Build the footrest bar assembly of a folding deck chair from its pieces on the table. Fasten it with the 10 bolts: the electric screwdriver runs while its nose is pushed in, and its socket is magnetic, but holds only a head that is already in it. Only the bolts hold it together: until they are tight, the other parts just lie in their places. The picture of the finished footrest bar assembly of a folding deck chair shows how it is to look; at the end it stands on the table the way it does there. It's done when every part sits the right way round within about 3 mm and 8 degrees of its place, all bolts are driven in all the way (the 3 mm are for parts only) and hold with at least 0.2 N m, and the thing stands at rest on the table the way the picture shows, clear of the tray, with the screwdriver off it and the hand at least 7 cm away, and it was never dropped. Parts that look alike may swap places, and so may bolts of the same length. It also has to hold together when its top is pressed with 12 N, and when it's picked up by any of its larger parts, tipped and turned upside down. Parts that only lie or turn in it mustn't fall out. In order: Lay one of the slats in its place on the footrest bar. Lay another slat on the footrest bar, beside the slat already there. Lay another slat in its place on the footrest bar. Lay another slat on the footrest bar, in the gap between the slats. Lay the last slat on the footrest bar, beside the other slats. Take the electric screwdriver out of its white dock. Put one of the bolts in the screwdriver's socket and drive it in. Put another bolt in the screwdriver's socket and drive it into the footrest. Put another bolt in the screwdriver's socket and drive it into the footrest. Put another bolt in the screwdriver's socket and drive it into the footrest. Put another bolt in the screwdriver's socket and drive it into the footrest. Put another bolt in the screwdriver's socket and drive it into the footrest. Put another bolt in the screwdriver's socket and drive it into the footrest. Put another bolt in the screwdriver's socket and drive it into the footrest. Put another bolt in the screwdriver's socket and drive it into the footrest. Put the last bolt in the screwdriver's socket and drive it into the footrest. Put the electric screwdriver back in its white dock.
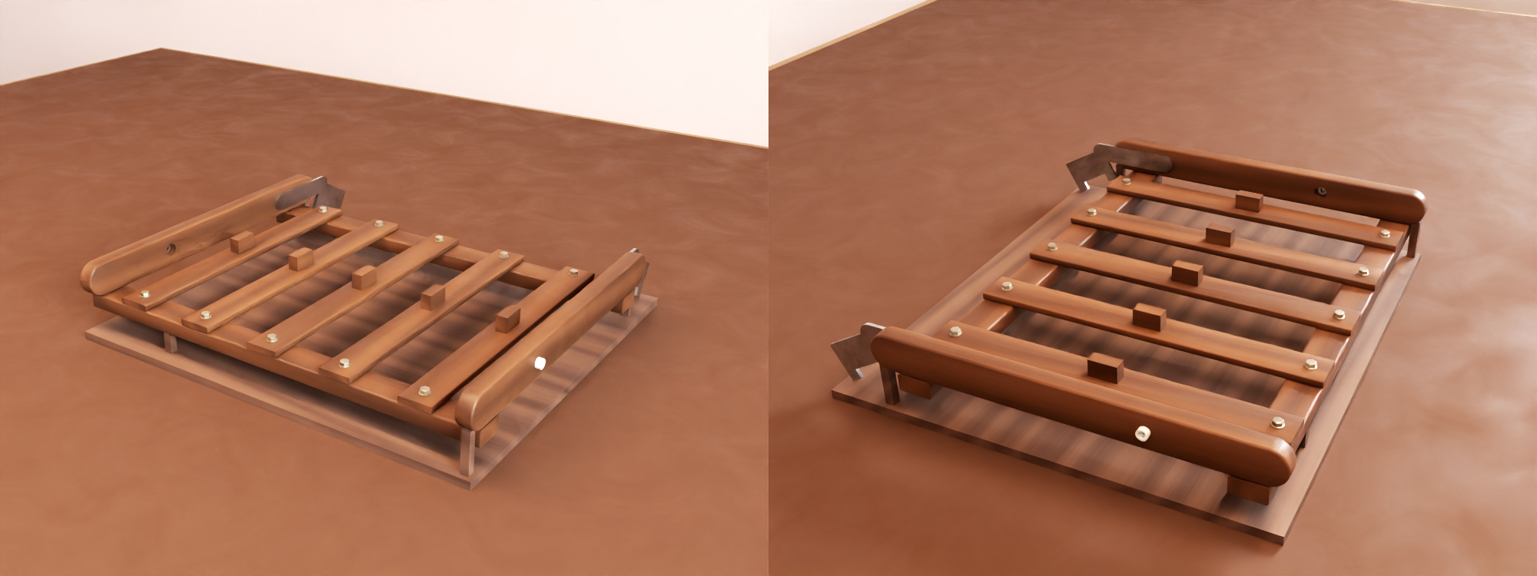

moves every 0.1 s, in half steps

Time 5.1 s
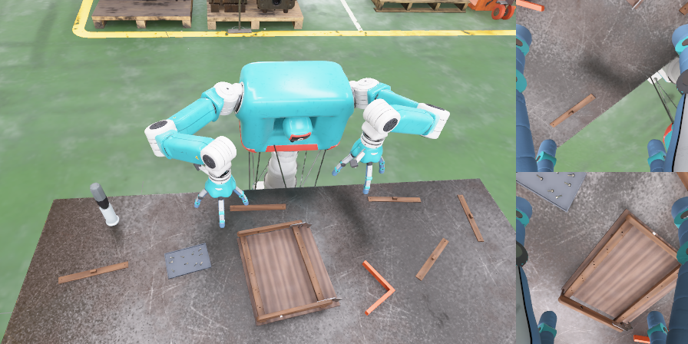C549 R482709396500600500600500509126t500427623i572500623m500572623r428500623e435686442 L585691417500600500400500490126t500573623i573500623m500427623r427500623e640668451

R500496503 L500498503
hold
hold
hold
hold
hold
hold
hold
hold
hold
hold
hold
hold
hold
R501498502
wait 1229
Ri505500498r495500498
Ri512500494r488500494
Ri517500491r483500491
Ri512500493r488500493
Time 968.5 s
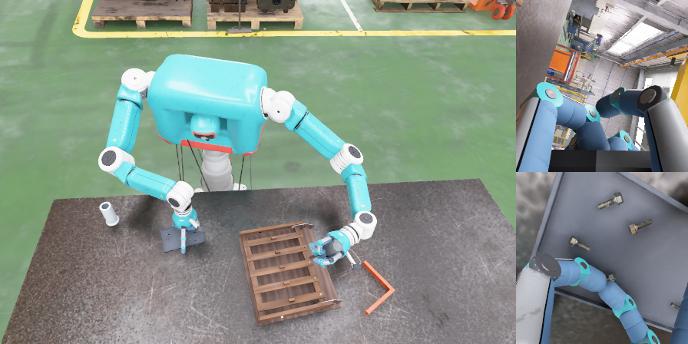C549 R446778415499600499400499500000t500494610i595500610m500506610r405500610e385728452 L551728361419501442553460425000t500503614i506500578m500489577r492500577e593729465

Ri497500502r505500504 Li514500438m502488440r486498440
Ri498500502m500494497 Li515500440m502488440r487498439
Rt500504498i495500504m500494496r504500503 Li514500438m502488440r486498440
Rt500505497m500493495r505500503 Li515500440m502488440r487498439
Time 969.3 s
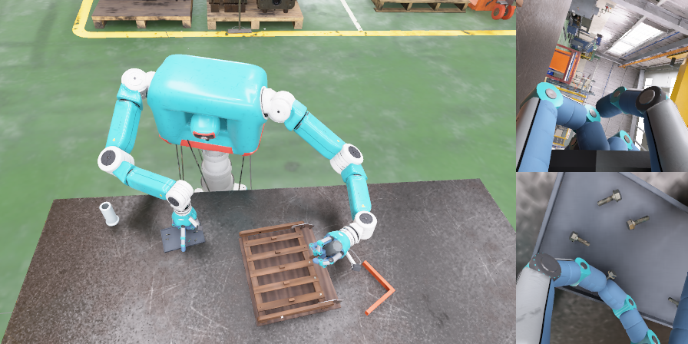C549 R446776415499600500400499500000t500495611i587500616m500506611r415500617e384728452 L551728361419501442553460425000t500503614i506500578m500489577r492500577e593729465

R501478502i496500502m500489491 Li514500438m502488440r486498440
R502482503t500508494i496500503m500488490r503500502 Li515500440m502488440r487498439
R501488502i496500503m500487489r503500502 Li514500438m502488440r486498440
Rt500508493i495500503m500486489 Li515500440m502488440r487498439
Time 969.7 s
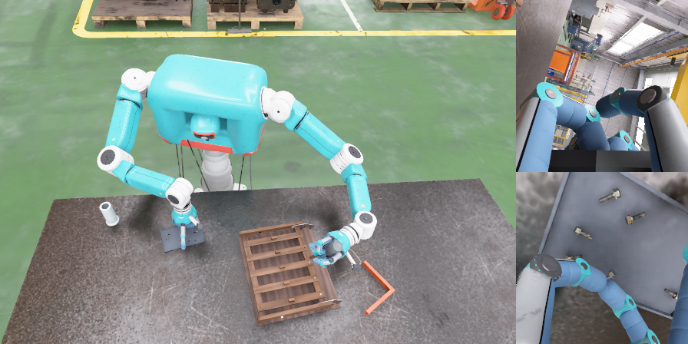C549 R446774415499600500400499500000t500495611i583500619m500506611r417500618e385726452 L551728361419501442553460425000t500503614i506500578m500489577r492500577e593729465

Rt500509493i498500501m500485488r502500501 Li514500438m502488440r486498440
Rt500509492i499500501m500485487r502500501 Li515500440m502488440r487498439
Rt500510491i498500501m500484486r502500501 Li514500438m502488440r486498440
Ri498500501r503500501 Li515500440m502488440r487498439
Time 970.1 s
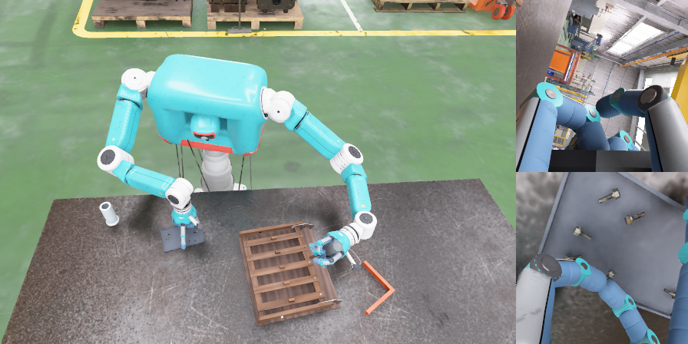C549 R446774415499600500400499500000t500495611i580500620m500506611r419500620e385726451 L551728361419501442553460425000t500503614i506500578m500489577r492500577e593729465

Ri499500500 Li514500438m502488440r486498440
Ri499500500r503500501 Li515500440m502488440r487498439
Ri498500501r503500502 Li514500438m502488440r486498440
Ri497500501 Li515500440m502488440r487498439
Ri497500501r502500501 Li514500438m502488440r486498440
Li515500440m502488440r487498439
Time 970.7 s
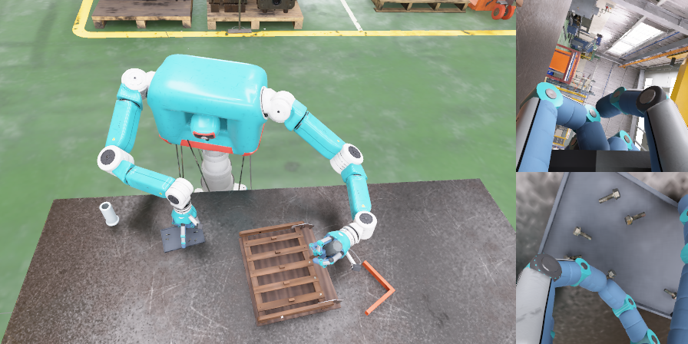C549 R446774415499600500400499500000t500495611i575500622m500506611r425500622e385726452 L551728361419501442553460425000t500503614i506500578m500489577r492500577e593729465

Li514500438m502488440r486498440
Li515500440m502488440r487498439
Li514500438m502488440r486498440
Li515500440m502488440r487498439
Li514500438m502488440r486498440
Li515500440m502488440r487498439
Li514500438m502488440r486498440
Li515500440m502488440r487498439
Li514500438m502488440r486498440
Li515500440m502488440r487498439
Li514500438m502488440r486498440
Li515500440m502488440r487498439
Li514500438m502488440r486498440
Li515500440m502488440r487498439
Li514500438m502488440r486498440
Li515500440m502488440r487498439
Li514500438m502488440r486498440
Li515500440m502488440r487498439
Li514500438m502488440r486498440
Li515500440m502488440r487498439
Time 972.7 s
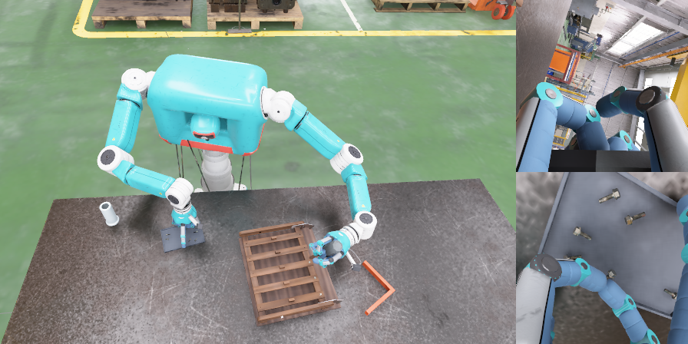C549 R446774415499600500400499500000t500495611i575500622m500506611r425500622e385726452 L551728361419501442553460425000t500503614i506500578m500489577r492500577e593729465

Li514500438m502488440r486498440
Li515500440m502488440r487498439
Li514500438m502488440r486498440
Li515500440m502488440r487498439
Li514500438m502488440r486498440
Li515500440m502488440r487498439
Li514500438m502488440r486498440
Li515500440m502488440r487498439
Li514500438m502488440r486498440
Li515500440m502488440r487498439
Li514500438m502488440r486498440
Li515500440m502488440r487498439
Li514500438m502488440r486498440
Li515500440m502488440r487498439
Li514500438m502488440r486498440
Li515500440m502488440r487498439
Li514500438m502488440r486498440
Li515500440m502488440r487498439
Li514500438m502488440r486498440
Li515500440m502488440r487498439
Li514500438m502488440r486498440
Li515500440m502488440r487498439
Rm500484485 Li514500438m502488440r486498440
Li515500440m502488440r487498439
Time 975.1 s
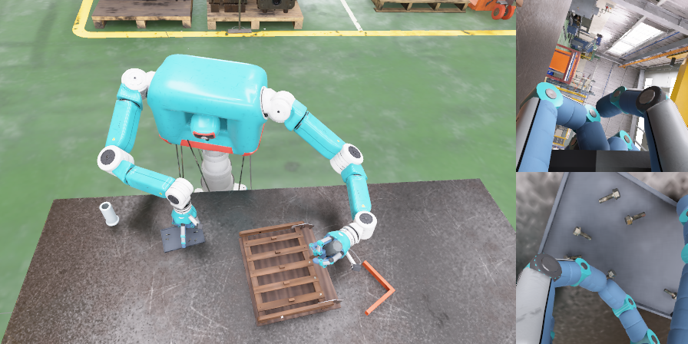C549 R446774415499600500400499500000t500495611i575500622m500506611r425500622e385726452 L551728361419501442553460425000t500503614i506500578m500489577r492500577e593729465

Li514500438m502488440r486498440
Li515500440m502488440r487498439
Rt500510492 Li514500438m502488440r486498440
Li515500440m502488440r487498439
Li514500438m502488440r486498440
Li515500440m502488440r487498439
Li514500438m502488440r486498440
Li515500440m502488440r487498439
Li514500438m502488440r486498440
Li515500440m502488440r487498439
Li514500438m502488440r486498440
Li515500440m502488440r487498439
Li514500438m502488440r486498440
Li515500440m502488440r487498439
Li514500438m502488440r486498440
Li515500440m502488440r487498439
Li514500438m502488440r486498440
Li515500440m502488440r487498439
Li514500438m502488440r486498440
L498492501i515500440m502488440r487498439
L497488502502500499500i514500438m502488440r486498440
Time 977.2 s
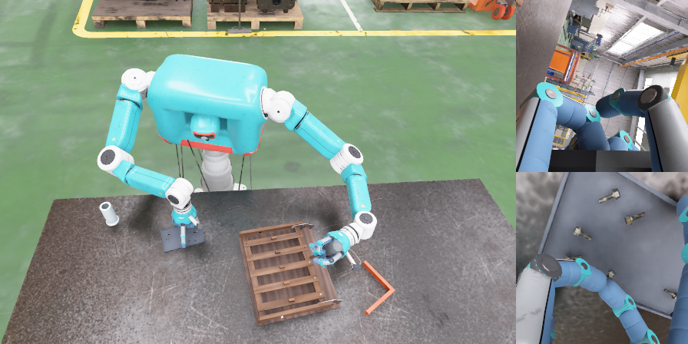C549 R446774415499600500400499500000t500495611i575500622m500506611r425500622e385726452 L551728361419501442553460425000t500503614i506500578m500489577r492500577e593729465

L487484502503500500500i515500440m502488440r487498439
L470478502506502501500i514500438m502488440r486498440
L448472500510504503500i515500440m502488440r487498439
L427470497511506505500i514500438m502488440r486498440
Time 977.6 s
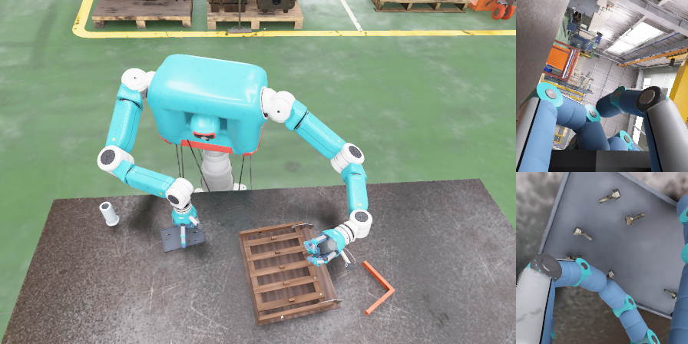C549 R446774415499600500400499500000t500495611i575500622m500506611r425500622e385726452 L544724361418501443553464423001t500503614i506500578m500489577r492500577e593727464

L414472496513506505500i515500440m502488440r487498439
L407474497515506507500i514500438m502488440r486498440
R501494502499498498500 L406476498515508507500i515500440m502488440r487498439
R501490502495494496500 L406480498516508506500i514500438m502488440r486498440
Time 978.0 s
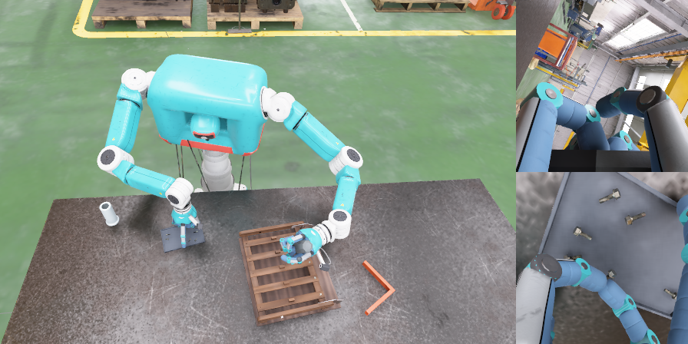C549 R447773415500600499400500499000t500495611i575500622m500506611r425500622e385726452 L524720359415501448550475417000t500503614i506500578m500489577r492500577e590725457

R500484500487488492500 L407482497516506506500i515500440m502488440r487498439
R500476500481482487500 L407488497517506507500i514500438m502488440r486498440
R500470497473474482500 L408494494517508507500i515500440m502488440r487498439
R502466496463468479500 L407498489516508506500i514500438m502488440r486498440
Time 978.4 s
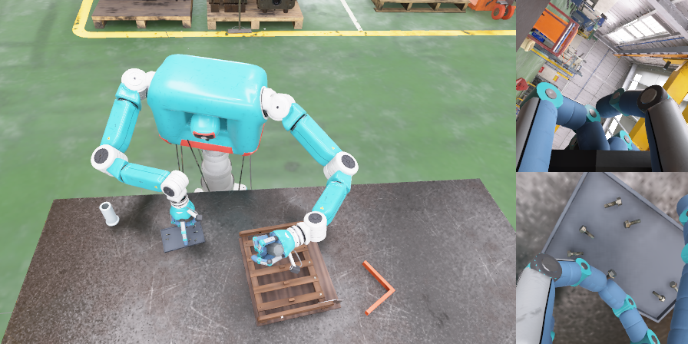C549 R447769414510598486401508485000t500495611i575500622m500506611r424500622e377727453 L503718358412502453546489412000t500503614i506500578m500489577r492500577e583724447

R503462493458466478500e438502519 L409500488515508507500i515500440m502488440r487498439
R501460492456466479500 L407502492515508507500i514500438m502488440r486498440
R501460492454466483500 L406506495516506506500i515500440m502488440r487498439
R501464492455470485500 L409508495516506506500i514500438m502488440r486498440
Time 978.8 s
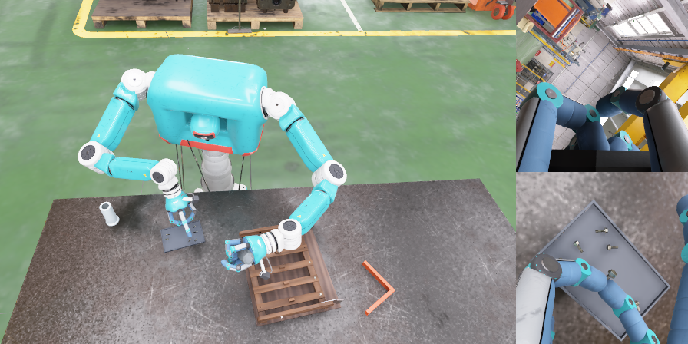C549 R448761411532586460411513456000t500495611i575500622m500506611r424500622e365728457 L482720355409501459541502409001t500503614i506500578m500489577r492500577e571724438

R505470487462476488500 L412510496516506506500i515500440m502488440r487498439
R511476478470482492500 L412516493515506504500i514500438m502488440r486498440
R515480470479488495500 L418520494515508504500i515500440m502488440r487498439
R518488463490494497500 L427518497512506504500i514500438m502488440r486498440
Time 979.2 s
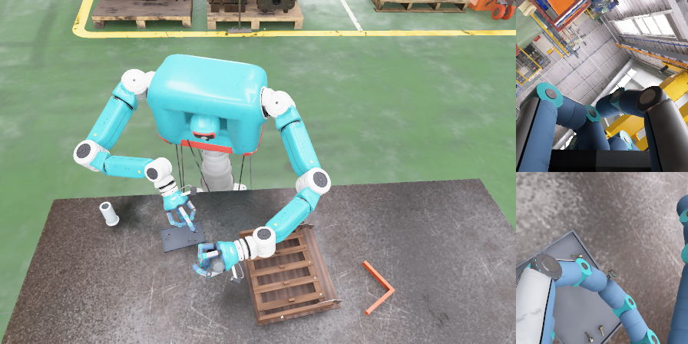C549 R450756406544573448419507441000t500495611i575500622m500506611r424500622e361729460 L463724353407501464536514408000t500503614i506500578m500489577r492500577e556726431

R519492460496498498500e522488482 L443512499510504503500i515500440m502488440r487498439
R516494464t500509492 L461506500507502503500i514500438m502488440r486498440
R512498472 L480502502504502499500i515500440m502488440r487498439
R510498483 Li514500438m502488440r486498440
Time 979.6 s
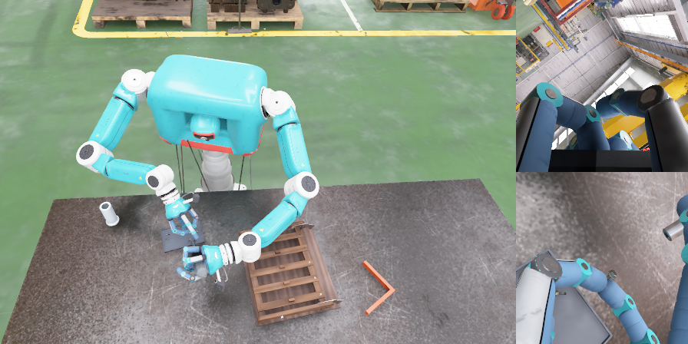C549 R454755397545572447420507441000t500495611i575500622m500505611r424500622e365727457 L454727352406500466533520408000t500503614i506500578m500489577r492500577e548728429

R507498493 Li515500440m502488440r487498439
Rt500508493m500486487 Li514500438m502488440r486498440
Rt500505496i502500499m500489491r498500499 Li515500440m502488440r487498439
Rt500503498i505500498m500493494r496500498 Li514500438m502488440r486498440
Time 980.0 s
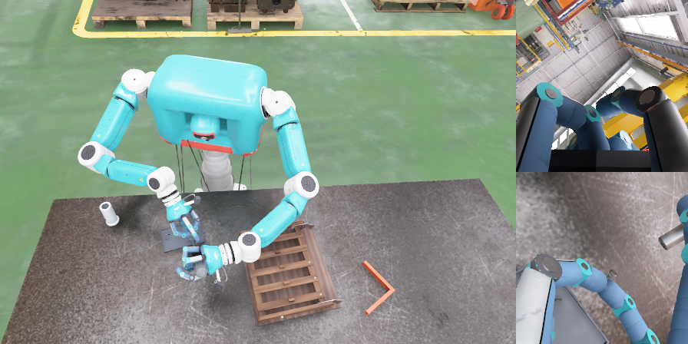C549 R455755396545572447420507441000t500495611i576500622m500505611r424500622e366727456 L454727353406501467533520408001t500503614i506500578m500489577r492500577e548727429

Rt500502499i508500496m500495496r492500496 Li515500440m502488440r487498439
Ri509500495r491500495 Li514500438m502488440r486498440
R501496502t500502498i507500496m500494495 Li515500440m502488440r487498439
Rr495500497 Li514500438m502488440r486498440
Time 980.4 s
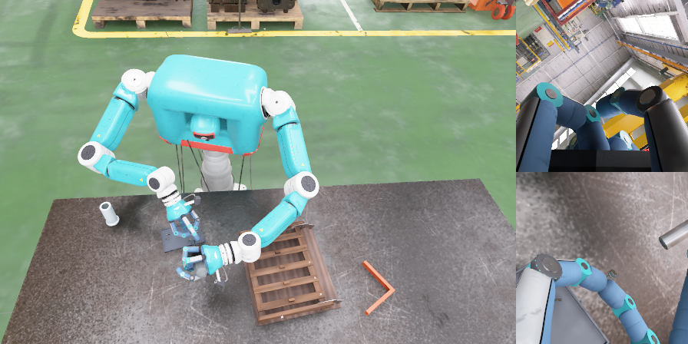C549 R455755396545572447420507441000t500495611i584500617m500505611r416500617e366727456 L454727353406501467533520408000t500503614i506500578m500489577r492500577e548727429

Li515500440m502488440r487498439
Rt500503497m500493494 Li514500438m502488440r486498440
Rm500492494r501500500 Li515500440m502488440r487498439
Rt500502499m500494496r501500500 Li514500438m502488440r486498440
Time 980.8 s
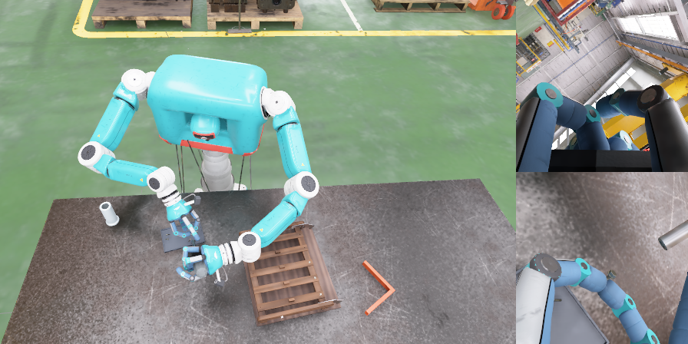C549 R455755396545572447420507441000t500495610i586500616m500505611r414500616e367727456 L454727353406501467533520408000t500503614i506500578m500489577r492500577e548727429

Ri501500499r499500499 Li515500440m502488440r487498439
Rm500495496 Li514500438m502488440r486498440
Ri502500499r497500499 Li515500440m502488440r487498439
Ri502500499 Li514500438m502488440r486498440
Li515500440m502488440r487498439
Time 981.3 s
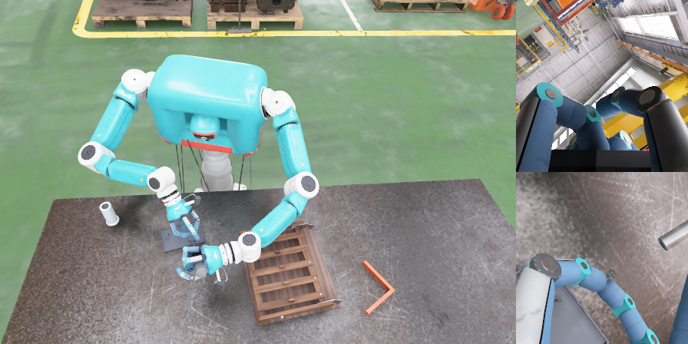C549 R455755396545572447420507441000t500495611i589500615m500505611r411500614e367727456 L454727353406501467533520408000t500503614i506500578m500489577r492500577e548727429

Rr498500499 Li514500438m502488440r486498440
Rr497500498 Li515500440m502488440r487498439
Li514500438m502488440r486498440
Li515500440m502488440r487498439
Li514500438m502488440r486498440
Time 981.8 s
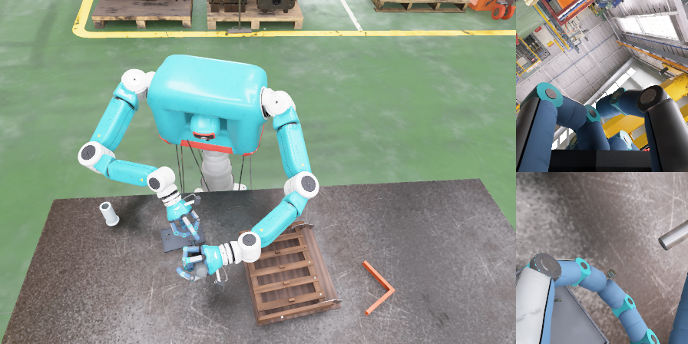C549 R455755396545572447420507441000t500495611i589500615m500505611r408500612e367727456 L454727353406501467533520408000t500503614i506500578m500489577r492500577e548727429

Li515500440m502488440r487498439
Li514500438m502488440r486498440
Li515500440m502488440r487498439
Li514500438m502488440r486498440
Li515500440m502488440r487498439
Li514500438m502488440r486498440
Li515500440m502488440r487498439
Li514500438m502488440r486498440
Li515500440m502488440r487498439
Li514500438m502488440r486498440
Li515500440m502488440r487498439
Li514500438m502488440r486498440
Li515500440m502488440r487498439
Li514500438m502488440r486498440
Li515500440m502488440r487498439
Li514500438m502488440r486498440
Li515500440m502488440r487498439
Li514500438m502488440r486498440
Li515500440m502488440r487498439
Li514500438m502488440r486498440
Li515500440m502488440r487498439
Li514500438m502488440r486498440
Li515500440m502488440r487498439
Li514500438m502488440r486498440
Li515500440m502488440r487498439
Li514500438m502488440r486498440
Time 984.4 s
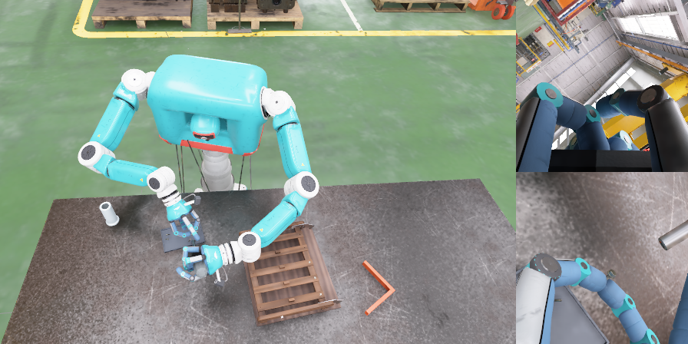C549 R455755396545572447420507441000t500495611i589500615m500505611r408500612e367727456 L454727353406501467533520408000t500503614i506500578m500489577r492500577e548727429

Li515500440m502488440r487498439
Li514500438m502488440r486498440
Li515500440m502488440r487498439
Li514500438m502488440r486498440
Li515500440m502488440r487498439
Li514500438m502488440r486498440
Li515500440m502488440r487498439
Li514500438m502488440r486498440
Li515500440m502488440r487498439
Li514500438m502488440r486498440
Li515500440m502488440r487498439
Li514500438m502488440r486498440
Li515500440m502488440r487498439
Li514500438m502488440r486498440
Li515500440m502488440r487498439
Li514500438m502488440r486498440
Li515500440m502488440r487498439
Li514500438m502488440r486498440
Li515500440m502488440r487498439
Li514500438m502488440r486498440
Li515500440m502488440r487498439
Li514500438m502488440r486498440
Li515500440m502488440r487498439
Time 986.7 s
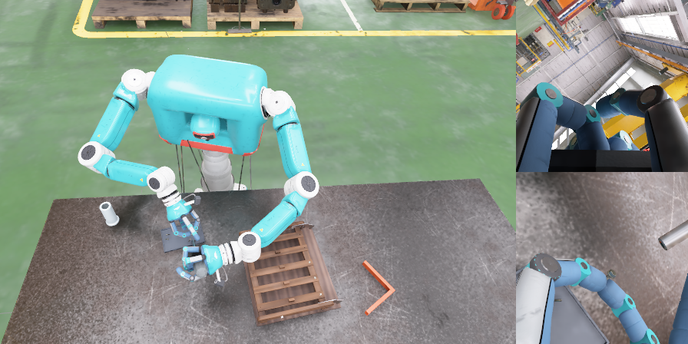C549 R455755396545572447420507441000t500495611i589500615m500505611r408500612e367727456 L454727353406501467533520408000t500503614i506500578m500489577r492500577e548727429

Li514500438m502488440r486498440
Li515500440m502488440r487498439
R503494493500498497500 Li514500438m502488440r486498440
R506488484501496494500 Li515500440m502488440r487498439
R507484478503494493500 Li514500438m502488440r486498440
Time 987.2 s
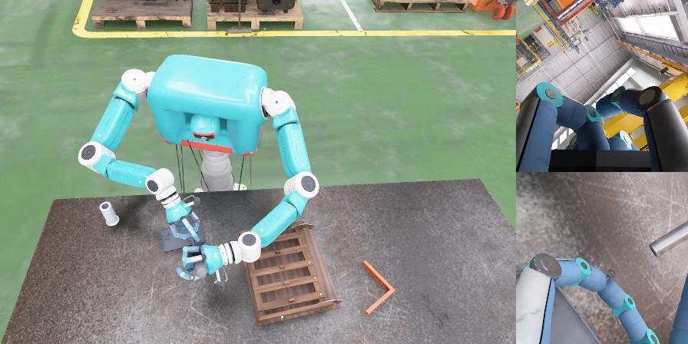C549 R456754394548571448421509439000t500495611i589500615m500505611r408500612e367726456 L454727353406501467533520408000t500503614i506500578m500489577r492500577e548727429

R504482475504494492500 Li515500440m502488440r487498439
R506480477501496494500 Li514500438m502488440r486498440
R506482484 Li515500440m502488440r487498439
R506486488499500498500 Li514500438m502488440r486498440
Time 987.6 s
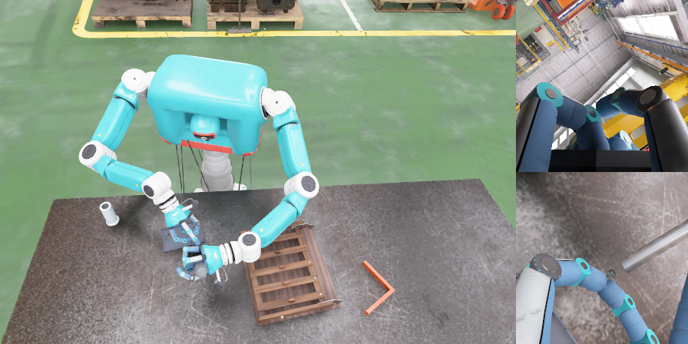C549 R457751389552570451423512437000t500495611i589500615m500505611r408500612e369724454 L454727353406501467533520408000t500503614i506500578m500489577r492500577e548727429

R504490492 Li515500440m502488440r487498439
R501492494 Li514500438m502488440r486498440
R500492497 Li515500440m502488440r487498439
R502494499 Li514500438m502488440r486498440
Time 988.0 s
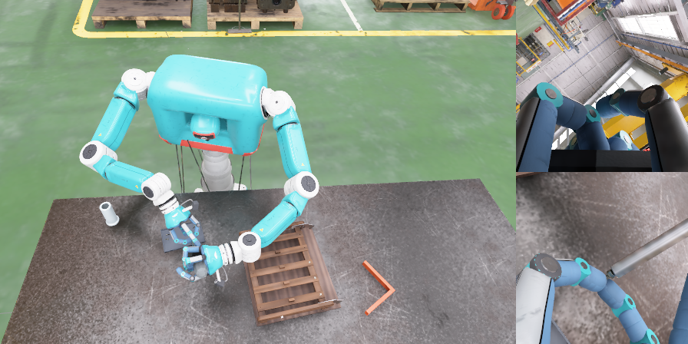C549 R458750387552570451423513437000t500495611i589500615m500505611r408500612e370723453 L454727352406501467533520408000t500503614i506500578m500489577r492500577e548727429

R500496497 Li515500440m502488440r487498439
R499498498 Li514500438m502488440r486498440
R499500498 Li515500440m502488440r487498439
R501498502502502499500m500494495 Li514500438m502488440r486498440
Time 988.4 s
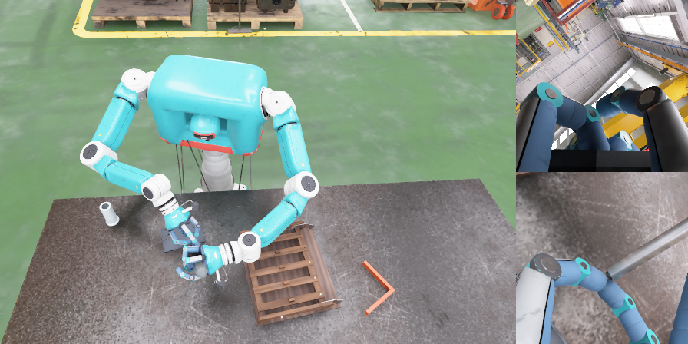C549 R458750387552570451423513437000t500495611i589500615m500505611r408500612e370723453 L454727353406501467533520408000t500503614i506500578m500489577r492500577e548727429

R502494503504504499500 Li515500440m502488440r487498439
R502492503504504499500 Li514500438m502488440r486498440
R502492503503504498500 Li515500440m502488440r487498439
Li514500438m502488440r486498440
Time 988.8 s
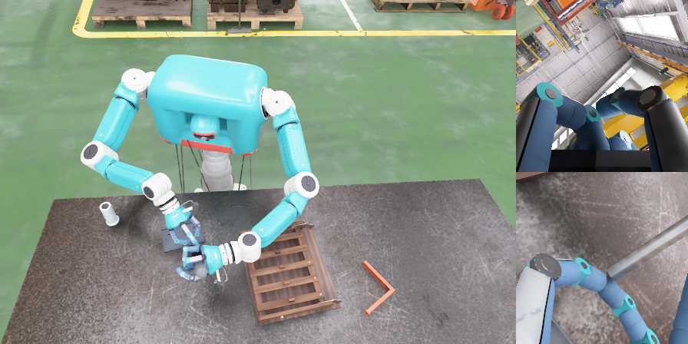C549 R458750387551571451421516440000t500495611i589500615m500505611r408500612e371723453 L454727353406501467533520408000t500503614i506500578m500489577r492500577e548727429

Li515500440m502488440r487498439
Li514500438m502488440r486498440
Lt500501500i515500440m502488440r487498439
Lt500502501i514500438m502488440r486498440
Lt500502502i515500440m502488440r487498439
Li514500438m502488440r486498440
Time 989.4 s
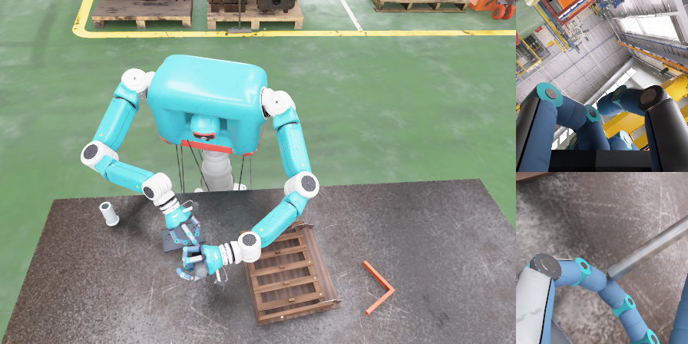C549 R458750387551571451421516440000t500495611i589500615m500505611r408500612e371723453 L454727353406501467533520408002t500505616i506500578m500489577r492500577e548727429

Lt500500501i515500440m502488440r487498439
Lt500499500i514500438m502488440r486498440
Lt500498500i515500440m502488440r487498439
Lt500498499i514500438m502488440r486498440
Lt500497499i515500440m502488440r487498439
Lt500497497i514500438m502488440r486498440
Lt500497499i515500440m502488440r487498439
Lt500497498i514500438m502488440r486498440
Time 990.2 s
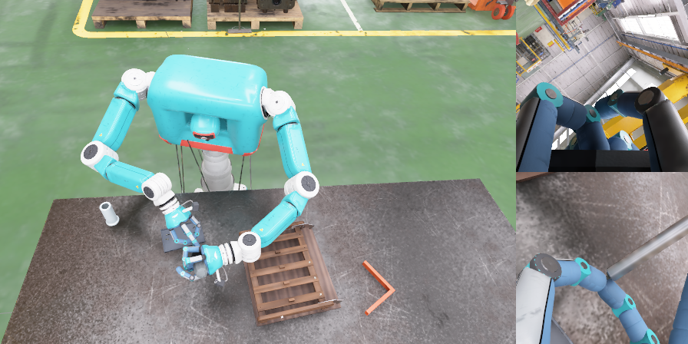C549 R458750387551571451421516440000t500495611i589500615m500505611r408500612e371723453 L454727353406501467533520408000t500501614i506500578m500489577r492500577e548727429

Li515500440m502488440r487498439
Li514500438m502488440r486498440
Lt500499500i515500440m502488440r487498439
Li514500438m502488440r486498440
Li515500440m502488440r487498439
Li514500438m502488440r486498440
Li515500440m502488440r487498439
Li514500438m502488440r486498440
Li515500440m502488440r487498439
Li514500438m502488440r486498440
Lt500501500i515500440m502488440r487498439
Li514500438m502488440r486498440
Li515500440m502488440r487498439
Li514500438m502488440r486498440
Li515500440m502488440r487498439
L500496503i514500438m502488440r486498440
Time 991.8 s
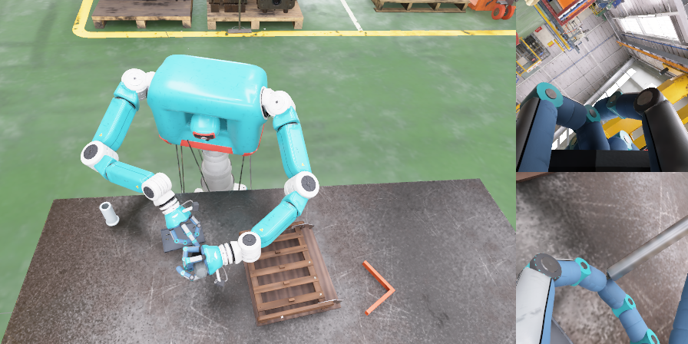C549 R458750387551571451421516440000t500495611i589500615m500505611r408500612e371723453 L454727353406501467533520408000t500500614i506500578m500489577r492500577e548727429

Lt500499500i515500440m502488440r487498439
Li514500438m502488440r486498440
Li515500440m502488440r487498439
Li514500438m502488440r486498440
Li515500440m502488440r487498439
Li514500438m502488440r486498440
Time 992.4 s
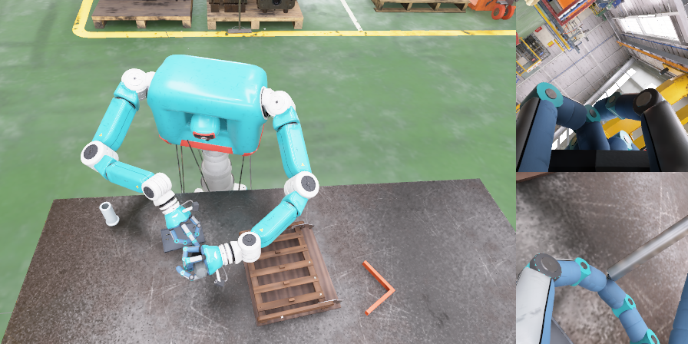C549 R458750387551571451421516440000t500495611i589500615m500505611r408500612e371723453 L454727353406501467533520408000t500500614i506500578m500489577r492500577e548727429

Li515500440m502488440r487498439
Li514500438m502488440r486498440
Li515500440m502488440r487498439
Li514500438m502488440r486498440
Li515500440m502488440r487498439
Li514500438m502488440r486498440
Li515500440m502488440r487498439
Li514500438m502488440r486498440
Lt500501500i515500440m502488440r487498439
Li514500438m502488440r486498440
Li515500440m502488440r487498439
Li514500438m502488440r486498440
Lt500499500i515500440m502488440r487498439
Li514500438m502488440r486498440
Li515500440m502488440r487498439
Li514500438m502488440r486498440
Li515500440m502488440r487498439
Li514500438m502488440r486498440
Li515500440m502488440r487498439
Li514500438m502488440r486498440
Li515500440m502488440r487498439
Li514500438m502488440r486498440
Li515500440m502488440r487498439
Li514500438m502488440r486498440
Li515500440m502488440r487498439
Li514500438m502488440r486498440
Li515500440m502488440r487498439
Li514500438m502488440r486498440
Li515500440m502488440r487498439
Li514500438m502488440r486498440
Li515500440m502488440r487498439
Li514500438m502488440r486498440
Li515500440m502488440r487498439
Li514500438m502488440r486498440
Li515500440m502488440r487498439
Li514500438m502488440r486498440
Lt500501500i515500440m502488440r487498439
Li514500438m502488440r486498440
Li515500440m502488440r487498439
Li514500438m502488440r486498440
Lt500499500i515500440m502488440r487498439
Li514500438m502488440r486498440
Li515500440m502488440r487498439
Li514500438m502488440r486498440
Li515500440m502488440r487498439
Rt500502499 Li514500438m502488440r486498440
Lt500500499i515500440m502488440r487498439
Li514500438m502488440r486498440
Li515500440m502488440r487498439
Rm500493494 Li514500438m502488440r486498440
Li515500440m502488440r487498439
Lt500499500i514500438m502488440r486498440
Li515500440m502488440r487498439
Li514500438m502488440r486498440
Li515500440m502488440r487498439
Li514500438m502488440r486498440
Li515500440m502488440r487498439
Li514500438m502488440r486498440
Li515500440m502488440r487498439
Li514500438m502488440r486498440
Li515500440m502488440r487498439
Li514500438m502488440r486498440
Li515500440m502488440r487498439
Li514500438m502488440r486498440
Li515500440m502488440r487498439
Li514500438m502488440r486498440
Li515500440m502488440r487498439
Li514500438m502488440r486498440
Li515500440m502488440r487498439
Li514500438m502488440r486498440
Li515500440m502488440r487498439
Li514500438m502488440r486498440
Li515500440m502488440r487498439
Li514500438m502488440r486498440
Li515500440m502488440r487498439
Li514500438m502488440r486498440
Li515500440m502488440r487498439
Li514500438m502488440r486498440
Li515500440m502488440r487498439
Li514500438m502488440r486498440
Li515500440m502488440r487498439
Li514500438m502488440r486498440
Li515500440m502488440r487498439
Li514500438m502488440r486498440
Li515500440m502488440r487498439
Li514500438m502488440r486498440
Li515500440m502488440r487498439
Li514500438m502488440r486498440
Li515500440m502488440r487498439
Li514500438m502488440r486498440
Li515500440m502488440r487498439
R501498502t500501500m500495496 Li514500438m502488440r486498440
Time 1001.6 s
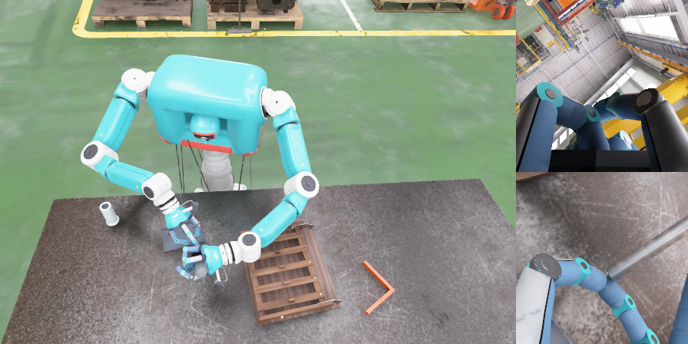C549 R458750387551571451421516440000t500495611i589500615m500505611r408500612e371723453 L454727353406501467533520408000t500500613i506500578m500489577r492500577e548727429

Rm500499499 Li515500440m502488440r487498439
Rt500499500m500501500 Li514500438m502488440r486498440
Rt500497500m500503500 Li515500440m502488440r487498439
Rt500496500m500503500 Li514500438m502488440r486498440
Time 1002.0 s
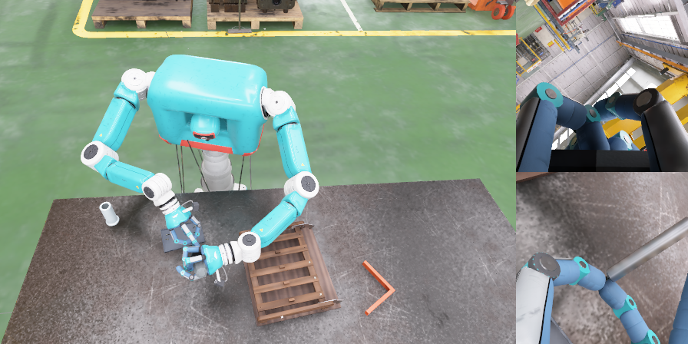C549 R458750387551570451421516440000t500493611i589500615m500507611r408500612e371723453 L454727353406501467533520408000t500500613i506500578m500489577r492500577e548727429

Ri501500499m500503500 Li515500440m502488440r487498439
Ri504500497r498500498 Li514500438m502488440r486498440
Ri506500496r497500497 Lt500501500i515500440m502488440r487498439
R501496504i506500495m500501500r496500497 L500494500i514500438m502488440r486498440
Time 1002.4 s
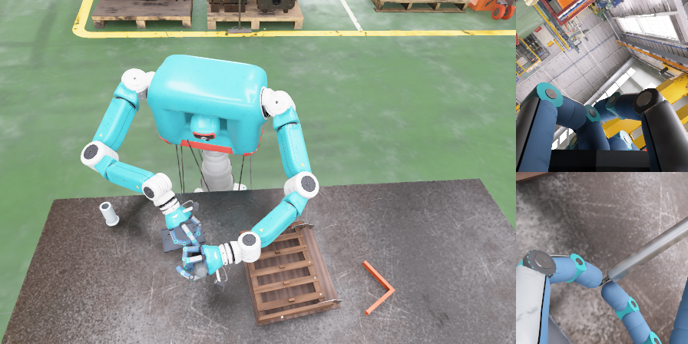C549 R458750387551570451421516440005t500491611i593500611m500509611r407500611e371723453 L454727353406501467533520408000t500500613i506500578m500489577r492500577e548727429

R497496510 L502490496i515500440m502488440r487498439
R494496516501500502500i503500498 L507486493i514500438m502488440r486498440
R490498527500498503500e482496505 L517480493496498498500t500499500i515500440m502488440r487498439
R487500534497492507500t500497500m500502500 L532474497492498496500i514500438m502488440r486498440
